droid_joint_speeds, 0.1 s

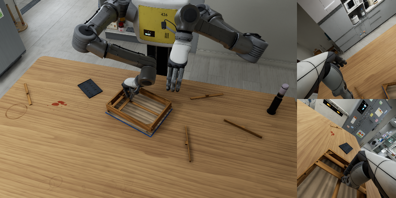R joints 92 27 -96 114 108 -100 -147, 462 -73 846, -3 -5 -100, -36 -93 6, 0, tips 17 39 134, 18 57 136, 7 48 67, -11 46 60. L joints 79 59 -42 121 71 -103 71, 619 184 1179, 0 0 -100, -100 0 0, 104, tips 9 10 133, 25 -112 135, 7 -113 135, -11 -113 131. Torso joints 670. Base. Camera 1333 275 1816, -66 -18 -73, -26 97 -1

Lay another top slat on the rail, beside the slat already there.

[0.00, 0.02, -0.01, 0.01, -0.01, 0.00, -0.01, 1.00, 0.000, 0.000, 0.000, 0.000, 0.000, 0.000, 0.000, 0.000, 0.000, 0.000, 0.000, 0.000, 0.00, 0.00, 0.00, 0.00, 0.00, 0.00, 0.00, 0.00, 0.000, 0.000, 0.000, 0.000, 0.000, 0.000, 0.000, 0.000, 0.000, 0.000, 0.000, 0.000, 0.000, 0.000, 0.000, 0.00]
